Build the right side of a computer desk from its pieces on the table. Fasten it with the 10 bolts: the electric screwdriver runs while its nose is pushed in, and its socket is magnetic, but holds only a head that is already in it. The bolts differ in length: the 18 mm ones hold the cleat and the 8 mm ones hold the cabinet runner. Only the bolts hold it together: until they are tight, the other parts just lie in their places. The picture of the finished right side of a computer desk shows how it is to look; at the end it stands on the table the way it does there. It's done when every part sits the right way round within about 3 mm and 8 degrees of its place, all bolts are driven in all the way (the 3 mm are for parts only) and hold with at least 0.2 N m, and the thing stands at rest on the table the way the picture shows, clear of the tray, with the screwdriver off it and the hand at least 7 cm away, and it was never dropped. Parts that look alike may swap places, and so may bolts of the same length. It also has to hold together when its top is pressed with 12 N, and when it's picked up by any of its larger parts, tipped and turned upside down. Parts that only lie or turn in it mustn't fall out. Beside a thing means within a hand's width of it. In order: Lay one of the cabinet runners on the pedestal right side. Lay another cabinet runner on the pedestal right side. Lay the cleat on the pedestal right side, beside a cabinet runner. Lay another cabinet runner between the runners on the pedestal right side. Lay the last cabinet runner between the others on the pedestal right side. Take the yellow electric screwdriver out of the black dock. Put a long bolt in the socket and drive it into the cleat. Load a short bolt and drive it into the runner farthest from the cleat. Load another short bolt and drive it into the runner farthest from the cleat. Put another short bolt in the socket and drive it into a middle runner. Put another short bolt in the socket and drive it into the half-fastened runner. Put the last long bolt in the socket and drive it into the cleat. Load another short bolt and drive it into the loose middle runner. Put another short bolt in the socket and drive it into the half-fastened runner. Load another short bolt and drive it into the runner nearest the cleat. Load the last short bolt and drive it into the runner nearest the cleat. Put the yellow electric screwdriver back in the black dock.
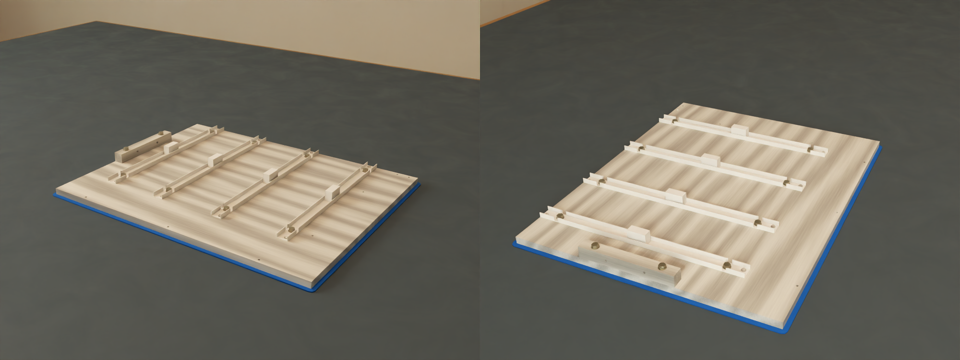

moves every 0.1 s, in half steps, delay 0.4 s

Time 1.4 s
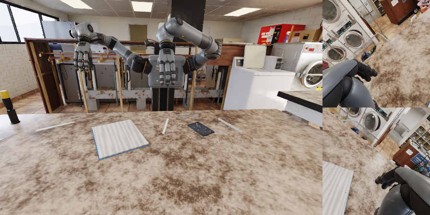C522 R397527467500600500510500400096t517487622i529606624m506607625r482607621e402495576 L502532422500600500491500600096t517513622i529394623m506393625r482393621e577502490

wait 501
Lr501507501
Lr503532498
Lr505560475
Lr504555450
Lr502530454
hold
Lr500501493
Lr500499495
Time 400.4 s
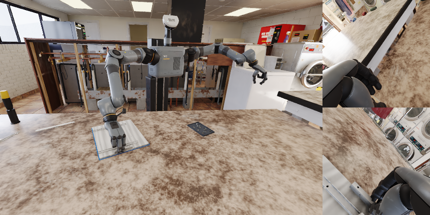C522 R452612399500599487558489419000t518538623i524555625m506553625r486542557e427517495 L688557536500600500409500540026t517474623i525432625m506432625r487460566e632499631

hold
R500504500504500502500
hold
R499504502504500500500
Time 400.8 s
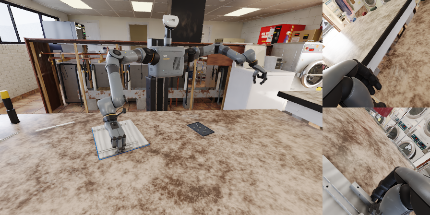C522 R452612399499599489558491419000t518538623i524555625m506553625r486542557e428517495 L688557536500600500409500540026t517474623i525432625m506432625r487460566e632499631

R500504500
R500504500504500502500
Rt501511497
hold
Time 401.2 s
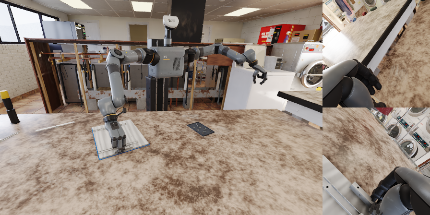C522 R452613399498600491558494419000t517539623i524555625m506553625r486542557e429517494 L688557536500600500409500540026t517474623i525432625m506432625r487460566e632500631

hold
Rt502511496
R500504500
hold
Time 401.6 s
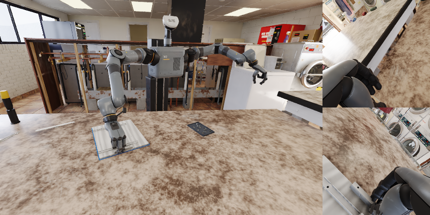C522 R452613399498600494558496419000t517538623i524555625m506553625r486542557e430517493 L688557536500600500409500540026t517474623i525432625m506432625r487460566e632500631

Rt501512496i499492497
hold
hold
hold
hold
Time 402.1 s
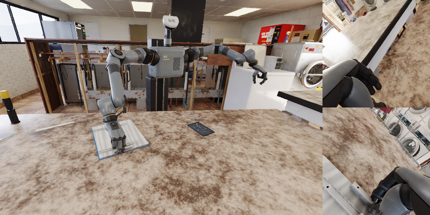C522 R452613399497600494558496419000t517538623i524555625m506553625r486542557e430517493 L688557536500600500409500540026t517474623i525432625m506432625r487460566e632500631

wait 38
Rt502512496
hold
hold
hold
hold
hold
hold
hold
hold
hold
hold
hold
hold
hold
hold
hold
hold
hold
hold
hold
hold
hold
Rt501512496
hold
hold
hold
hold
hold
hold
hold
hold
hold
hold
hold
hold
hold
hold
hold
hold
hold
hold
hold
hold
hold
hold
hold
hold
hold
hold
hold
Rt501511496i499493497m500493497
Rt500505499i500497499m500497499
Rt500499500i500501500m500501500
Ri500501500
Rt500498500i500501500m500501499
Rt500497500i500502500m500502499
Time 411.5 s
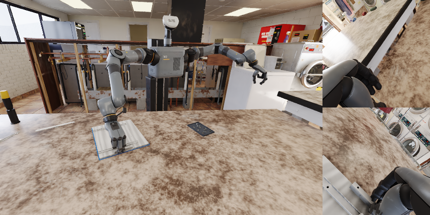C522 R452613399497600494558496419000t518538623i524555625m506553625r486542557e430517493 L688557536500600500409500540026t517474623i525432625m506432625r487460566e632500631

Rt500496500i500503499m500503499
Ri500502500
Rt500495501
Rt500493501i500503500m500504500r500499504
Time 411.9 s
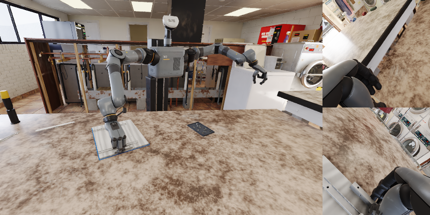C522 R452613399497600494558496419002t518537623i524557625m506555625r486542557e430517493 L688557536500600500409500540026t517474623i525432625m506432625r487460566e632500631

R500502500t499493501i500502499r500499505
R500502500t499494501i500503499m500504500r500499505
R498500499t499497501i500502500r500499505
Rt500497501r500499505
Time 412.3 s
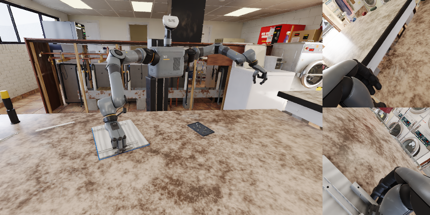C522 R452613399498600494558496419008t518534623i525560625m506558624r486542557e430517493 L688557536500600500409500540026t517474623i525432625m506432625r487460566e632500631

hold
R498498499
R500494500t499500500r500500501
R500482500t500501500
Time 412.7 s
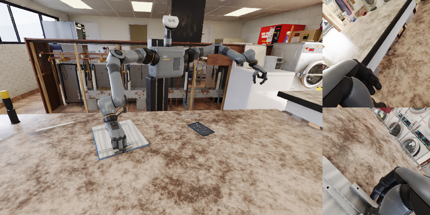C522 R452612399497600494558496419016t517530623i525563625m506563624r487541564e430517493 L688557536500600500409500540026t517474623i525432625m506432625r487460566e632500631

R500466500t500502500
R500454500
R500450500
R501456498e492472507
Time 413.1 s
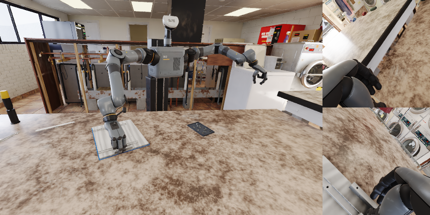C522 R452612399497600494558497419018t517529624i525563625m506563624r487540567e429515494 L688557536500600500409500540026t517474623i525432625m506432625r487460566e632500631

R498464499
R500478500
hold
R500498500
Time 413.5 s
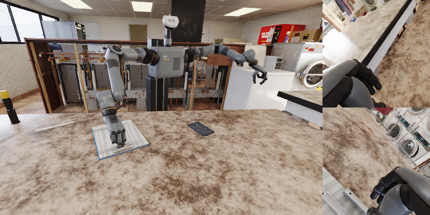C522 R452602399497600493558496419016t517531624i525563625m506563624r487540567e427509496 L688557536500600500409500540026t517474623i525432625m506432625r487460566e633499631

hold
hold
hold
hold
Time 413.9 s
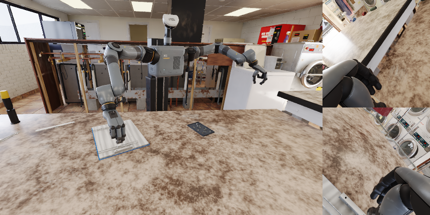C522 R452598399497600494558496419016t517531624i525563625m506563624r487540567e426508496 L688557536500600500409500540026t517474623i525432625m506432625r487460566e633498631

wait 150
R500490500 L500498500
R501474498 L501494498
R500452500 L501486498
R502432501 L500482500
R500418500 L499478502
R498410499 L498474499
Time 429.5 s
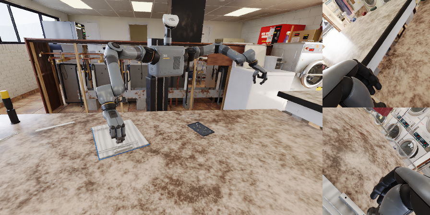C522 R452596399497600494558496419016t517531624i525563625m506563624r487540567e426506497 L688557536500600500409500540026t517474623i525432625m506432625r487460566e633498631

R498408499 L498470499
R499408497 L500468500
R501410498 L500470500
R503410499 L499474502
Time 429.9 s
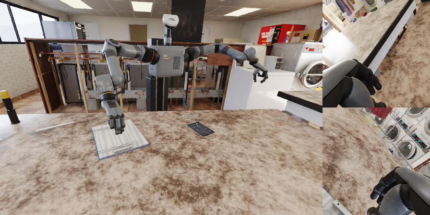C522 R452581399497600493558496419016t517531624i525563625m506563624r487540567e422500501 L688553536500600500409500540026t517474623i525432625m506432625r487460566e632497631

R502414501 L499478502
R502420501 L497480501
R499436502 L498484499
R499458502 L500490500
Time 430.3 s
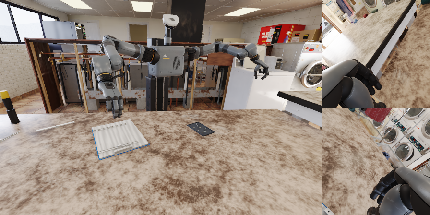C522 R452561398498600493558496419016t517531624i525563625m506563624r487540567e420496505 L688546535500600500409500541026t517474623i525432625m506432625r487460566e632496631

R500478500
hold
hold
hold
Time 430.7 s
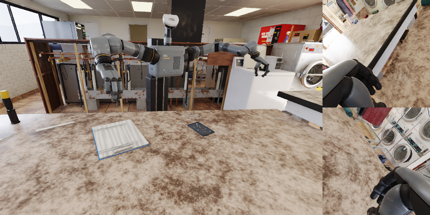C522 R452545399498600493558496419016t517531624i525563625m506563624r487540567e419493506 L688542536500600500409500540026t517474623i525432625m506432625r487460566e632495631

hold
hold
hold
hold
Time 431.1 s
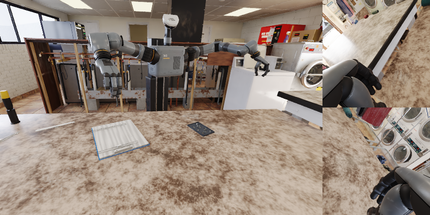C522 R452543398497600494558496419016t517531624i525563625m506563624r487540567e419493506 L688542536500600500409500540026t517474623i525432625m506432625r487460566e632495631

R497500501 L501498498 B500500498
R492500503 L497498492 B500500493
R479500506500502500500 L492500480500504500500 B500500486
R464500509500506500500 L486500469500506500500 B500500477
R454500513500506500500 L483498463500506500500 B500500470
R453500515498506499500 L481498462500506500500 B500500465
R459500516498506499500 L482498464501506498500 B500500460
